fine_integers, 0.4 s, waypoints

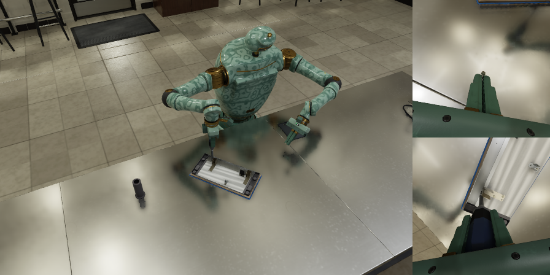R 499 -427 157, 0 0 -100, 97 -26 0, 30. L 578 -23 56, 17 -65 -74, -97 -25 0, 2. Base. Camera 1472 -873 1192, -67 29 -68, 41 91 -2
49900,-42703,15707,24925,19116,38,2973,57825,-2260,5635,20419,-15749,7844,158,0,0,0

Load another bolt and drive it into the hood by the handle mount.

49887,-42689,15518,24840,19046,106,0,58289,-2689,5835,20390,-15632,8032,0,-3,48,-1
